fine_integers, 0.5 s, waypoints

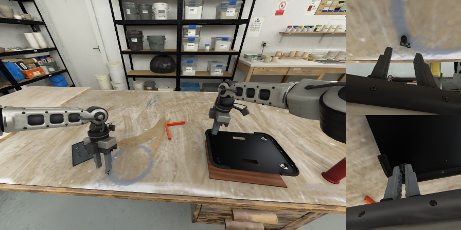R 584 -67 106, 0 6 -100, -99 -12 0, 8. L 330 358 47, -36 -8 -93, -3 -99 10, 39. Base. Head 14 34. Camera 126 21 482, 80 20 -56, 24 -97 0
58414,-6742,10604,-23190,20493,691,797,32963,35843,4742,29983,-656,-5514,3924,0,0,0,2450,5946

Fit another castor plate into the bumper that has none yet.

58478,-7183,9864,-23132,20443,921,736,32964,35860,4732,29982,-655,-5516,3924,0,4,-1,2447,5946
